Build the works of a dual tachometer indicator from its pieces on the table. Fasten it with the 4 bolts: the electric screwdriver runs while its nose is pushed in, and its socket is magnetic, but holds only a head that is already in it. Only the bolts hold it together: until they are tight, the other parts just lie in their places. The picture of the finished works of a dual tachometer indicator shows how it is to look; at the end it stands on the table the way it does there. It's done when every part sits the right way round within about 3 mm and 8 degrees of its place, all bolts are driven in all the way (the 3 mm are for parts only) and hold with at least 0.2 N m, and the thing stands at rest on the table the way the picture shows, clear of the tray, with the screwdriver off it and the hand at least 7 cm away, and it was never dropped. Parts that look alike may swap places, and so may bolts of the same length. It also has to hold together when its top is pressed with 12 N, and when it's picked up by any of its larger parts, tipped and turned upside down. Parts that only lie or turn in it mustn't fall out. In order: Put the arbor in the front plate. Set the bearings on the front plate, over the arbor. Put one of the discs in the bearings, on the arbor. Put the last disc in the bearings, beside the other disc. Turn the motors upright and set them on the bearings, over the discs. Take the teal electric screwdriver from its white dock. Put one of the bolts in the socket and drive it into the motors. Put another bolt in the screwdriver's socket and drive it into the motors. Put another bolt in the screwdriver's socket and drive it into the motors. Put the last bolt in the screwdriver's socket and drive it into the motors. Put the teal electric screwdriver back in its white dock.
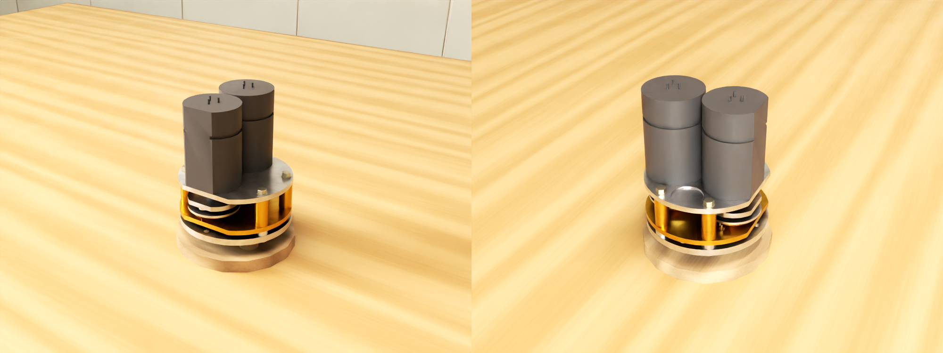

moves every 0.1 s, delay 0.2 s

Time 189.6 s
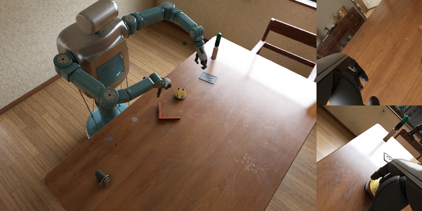C552 R513797511498600503568499573072t515488623i516605624m506544574e439746452 L572777547500600500451500587022t517479606i517427608m506457574e518724625

hold
hold
hold
hold
hold
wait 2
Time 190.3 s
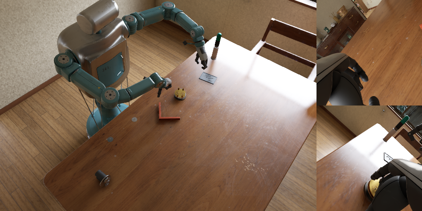C552 R513797511498600503568499573072t515488623i516605624m506544574e439746452 L572776546500600500451500587022t517479606i517427608m506457574e518724625

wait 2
Rt500501500i500498500 Lt500503500i500497500
R497501497500502500500t500507501i500493501 L498499497499499502500t499505500i499495500
R492503493500504500500t500512501i500488501 L495497494498498505500
R485504486500508500500t500514500i500490500 L492494488496496510500
R479505481500512500500t500512495 L488491483495493514500
R474507475499516500500t500512488i500493490 L484491478493491518500
R470508472499518500500t501512484i500489484 L481491475492490521500
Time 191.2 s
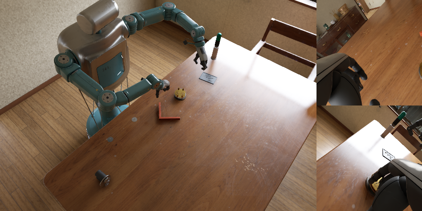C552 R507798506499600503576499565049t516504623i516590626m506544574e433747445 L568774542487599495446498584029t516483607i516423608m506457574e519724623

R468507470500520500500t500506489i500489483 L480494473491489523500
R466507470500520500500t500505492i500497492 L480496473491489524500
R465506470499520501500t499501499i500500499 L480498473491489524500
R465507469499521501500t500506499i500497501m500500499e462507480 L480501473491488523500
R465507469499521500500t500510498i501490498m500500497 L480503473491488523500
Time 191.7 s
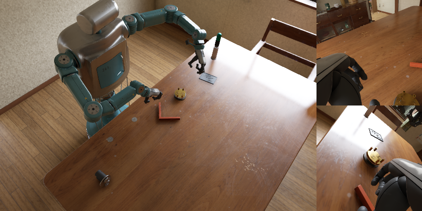C552 R491802491500600502594499535031t516516608i516579610m506544574e415751431 L557770527453584474434485574029t516483607i516423608m506457574e523726617

R465508469499520500500t501513497i502487496 L479503474491488523500
R466511470499520501500t501510497i502491495m500500497 L479502474491489523500
R467514470499520501500t500493501i499507500m500500503 L479502475491489523500
R470515473499518500500t500490501m500500503 L479504475491488523500e501507496
R474514477499515500500 L478506474491488523500
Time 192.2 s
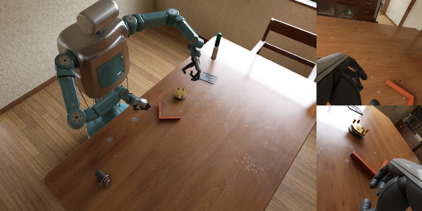C552 R473807475500600501600500499014t517527605i517568606m506544571e394756425 L545771513431554451429467563029t516483607i516423608m506457574e524731614

R481511484500511501500 L478510473490488523500
R487508489500508501500 L478513474490489523500
R493504494e494499498 L480514476492490521500
L483513480493491518500
R500500500 L486511485495493514500
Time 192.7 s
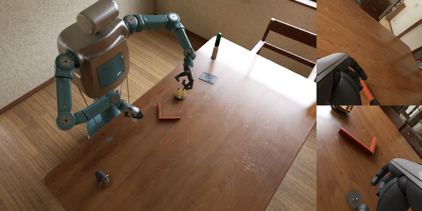C552 R464812467500600501598500481028t517517606i516577608m506544574e383758424 L534774498429515431435449556029t516483607i516423608m506457574e524738611

L490508491496495509500
L495504496498497505500
hold
hold
hold
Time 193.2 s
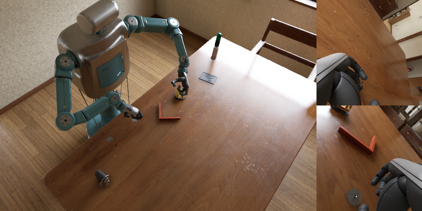C552 R464812466500600500598500481028t517517606i516577608m506544574e383758423 L529777494434500425439442554029t516483607i516423608m506457574e523744609

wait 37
R500501500500499500500
R500504501500496500500
R500507503500493500500
R501511504500490500500
R502513504500489500500
R501514503500490499500
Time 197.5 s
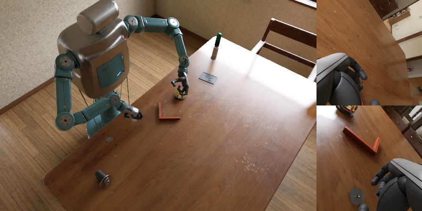C552 R464814467500600500599500488028t517517606i516577608m506544574e383758423 L529777494434500425439442554029t516483607i516423608m506457574e523744609

R501512503500492499500
R500510502
R500507501
R500504500
hold
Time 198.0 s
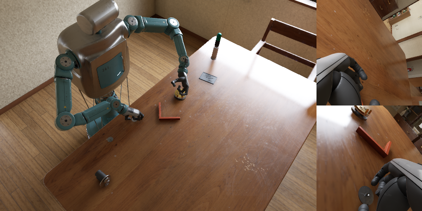C552 R464820469501600500600499501028t517517606i516577608m506544574e382759424 L529777494434500425439442554029t516483607i516423608m506457574e523744609

hold
Rt499499500
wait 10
Ri500501500
hold
Ri500500501
Rt500502500i500499500
R500502499t500503500i500497500m500500499
Rt501505499i501495499m500500497
hold
Rt501504499i501496499m500500497
R500502500m500500497
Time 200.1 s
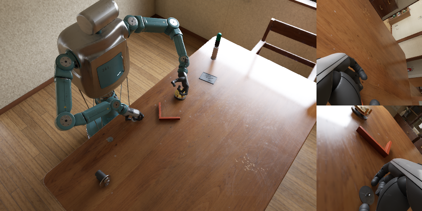C552 R465821469501600500600499501024t516520606i517574607m506544572e382759424 L529777494434500425439442554029t516483607i516423608m506457574e523744609

Rt500503500i500498500m500500497
Ri500498500m500500497
Rm500500497
Ri500499501m500500497
R500502500t501503500i500498500m500500497
Rt501504500i500497500m500501498
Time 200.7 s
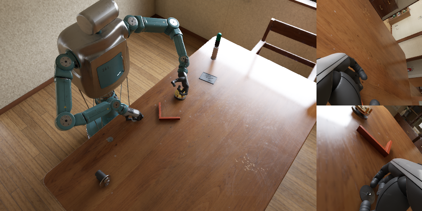C552 R464821469501600500600499501018t516524605i517570606m506544566e382759424 L529777494434500425439442554029t516483607i516423608m506457574e523744609

Rm500501498
hold
R500502500
Rm500500499
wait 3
Ri501496499e484528518
hold
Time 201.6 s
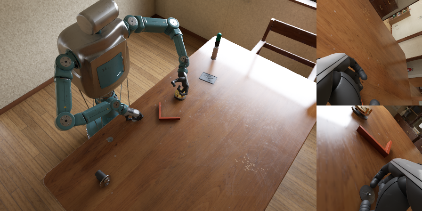C552 R464821469501600500600499501018t516524606i517570607m506545563e382759424 L529777494434500425439442554029t516483607i516423608m506457574e523744609

Rt500504499
R500500499 L500500500499500499500
R499498499i500496499 L500500499499500498500e497506501
R499493500 L500500500498501496500
R500487501 L500500501497501495500
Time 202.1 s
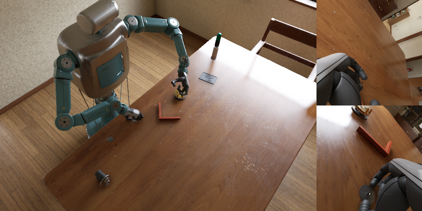C552 R464820469501600500600499501018t517525606i517569607m506545563e378765428 L529777494434501425438444554029t516483607i516423608m506457574e523745609

R503484501502501501500 L500500501496501493500
R506483500505503501500 L500499499495501492500
R510484501510505502500 L500499499495502491500
R514486503513507502500 L500500500495502491500
R517488503515508502500 L500500500495502491500
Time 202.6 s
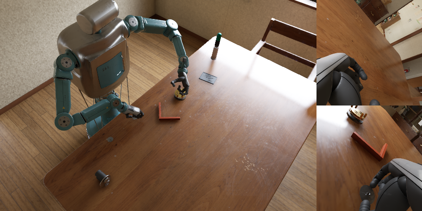C552 R466813469499600508600501497018t517525606i517569607m506545563e380763427 L529777494432504427433456560029t516483607i516423608m506457574e521749610

R518489503516509503500 L500499500495502492500e493515501
R518490503516509503500 L500498500495501492500
R517491503516509503500 L500499500495501491500
R517491503517509502500 L500499500495502491500
R517492503517509502500 L500499500495502491500
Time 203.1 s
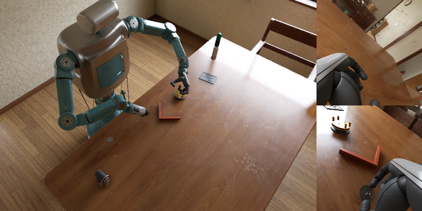C552 R475807472497594535598509483018t517525606i517569607m506545563e386763427 L529777494431508428429473565029t516483607i516423608m506457574e518755610

R516491503517509503500 L500499499495502492500
R515491503516510503500 L500499499495502491500
R516491503516510502500 L500500500495502491500
R516491504516509502500 L500499500495502491500
R516491504517509503500 L500499500495501492500
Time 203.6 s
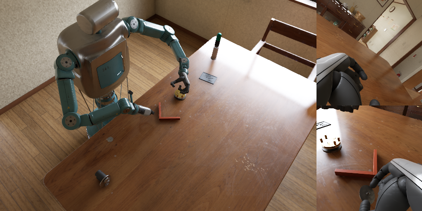C552 R484802475502579561593521471018t517525606i517569607m506545563e391765430 L529776494430514430429490569029t516483607i516423608m506457574e516760609

R516491504517509503500 L500499499494501492500
R516491504517509503500 L500499500495502491500
R515491504516509502500 L500499500495502491500
R516491504516510502500 L500499500495502491500
R516492505516510503500 L500499500495502492500
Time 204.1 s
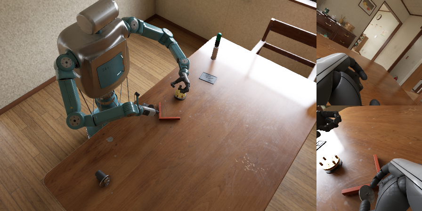C552 R493796478509557581587535465018t517525606i517569607m506545563e395768433 L529776493430518430431508572029t516483607i516423608m506457574e513764608

R516492505517509503500 L500499500495502491500
R515493505517509503500 L500499500495501491500
R515493505516510503500 L500499500495501491500
R516492505516510503500 L500499500495502492500
R517492505517509502500e507505508 L500499500495502492500
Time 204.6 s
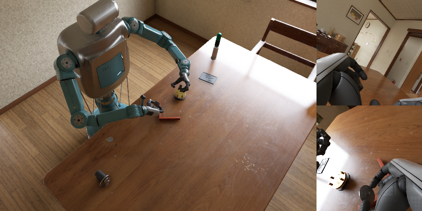C552 R501791481522532592578551464018t517525606i517569607m506545563e399772438 L529776493432523430435525572029t516483607i516423608m506457574e510769606

R516492505517509502500 L500499500495502491500
R515493505516509503500 L500499500495502491500e499504495
R516492506516509503500 L500499500495502491500
R516493506516510503500 L500499499495502491500
R515492507517510503500 L499499499495502491500
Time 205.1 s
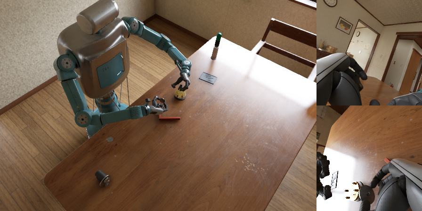C552 R510785483536505593570565469018t517525606i517569607m506545563e403775442 L529775494433528431443541571029t516483607i516423608m506457574e509772603

R515492507517510503500 L500499500495502491500
R515492507517509502500 L500500500495501492500
R515491507516509502500 L500499500495501492500
R515492507516509503500 L500499500495502491500
R514492507515509503500 L500499500495502492500
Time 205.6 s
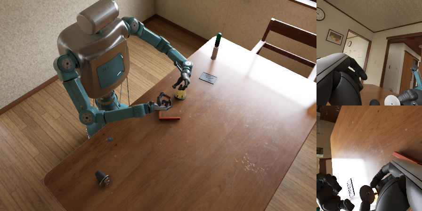C552 R519780487551481584562576480018t517525606i517569607m506545563e406779449 L529775493436531430453556568029t516483607i516423608m506457574e508774600

R513493506513508502500 L499499499496502493500
R509495504510506501500 L499500500497501495500
R506496503507504501500 L500499500498500496500
R503498502
hold
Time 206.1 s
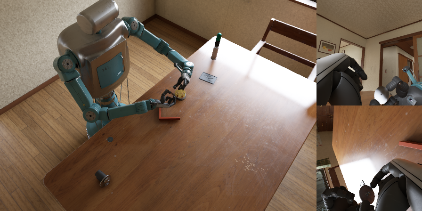C552 R525776489562466571557581489018t517525606i517569607m506545563e408781455 L529775493438534429461565565029t516483607i516423608m506457574e507776597

hold
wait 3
Rt499504499
hold
Ri501495499
hold
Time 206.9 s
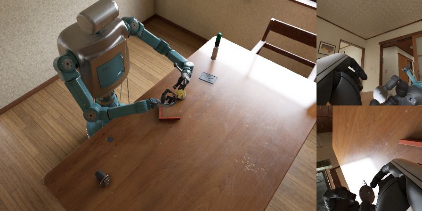C552 R525776489562466571557582489018t516525606i517569607m506545563e409781455 L529774493438534429462566565029t516483607i516423608m506457574e507776597

hold
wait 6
Rt501504498
hold
hold
Rt500504499
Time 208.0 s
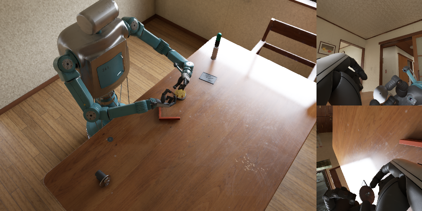C552 R525776489562466571557581489017t516525606i517569608m506545563e409781455 L529774493438534429462565565029t516483607i516423608m506457574e507776597

hold
hold
hold
hold
Lt500499500i500501500
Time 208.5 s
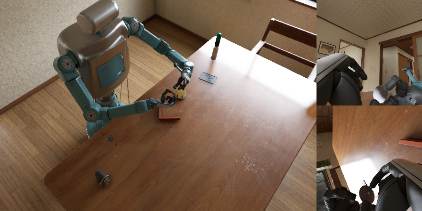C552 R525776489562466571557581489017t516525606i517569608m506545563e409781455 L529774493438534429462565565028t516483607i516423608m506457574e507776597

L499501499
L498501498t501496499i501504499m500500499
L496502495t501493499i501507498m500500497
L494503492500499500500t501500500i500501500m500500501
L492504490499498499500m500500501
Rt501504499 L491504490m500500502e497503498
L492504491
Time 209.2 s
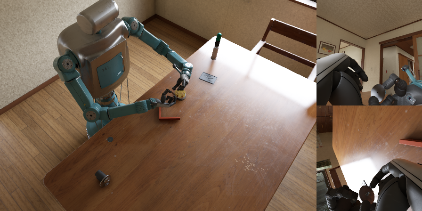C552 R525776489562466571557582489017t516525606i517569608m506545563e409781455 L527776490439534428461566564024t517480606i516426607m506457574e506777596

L494503493500499500500t499500500
L496503495
L497502497
hold
hold
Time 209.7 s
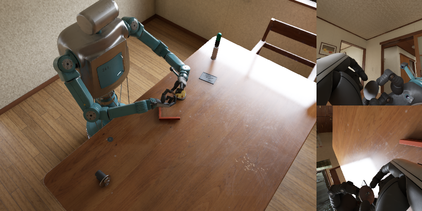C552 R525776489562466571557581489018t517525607i517569608m506545563e409781455 L524777487441534427460566563025t516481606i516425607m506457574e505779595

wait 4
Lt501495500i501505500
hold
hold
Li500503500
hold
Lt500498500i499500500
